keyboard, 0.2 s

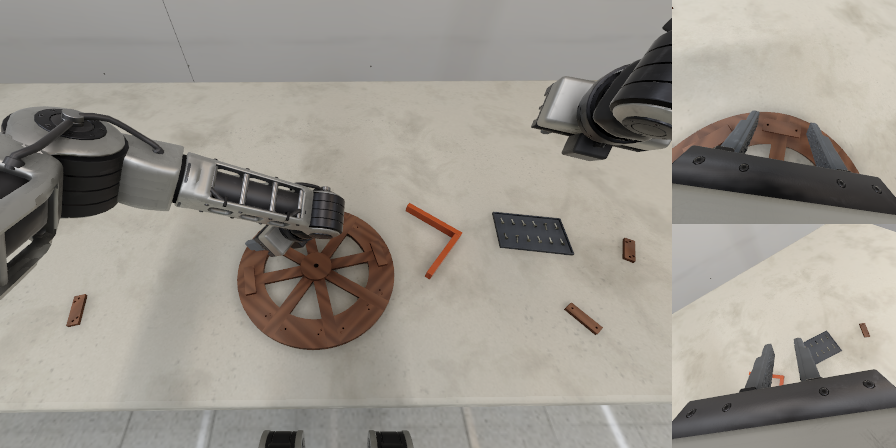R 312 251 351, 31 66 68, 91 0 -41, 29. L -145 500 358, -60 71 37, 52 0 85, 67. Base. Head 0 53. Camera 546, 0 80 60, 100 0 0

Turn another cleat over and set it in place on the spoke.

L> d1 r6
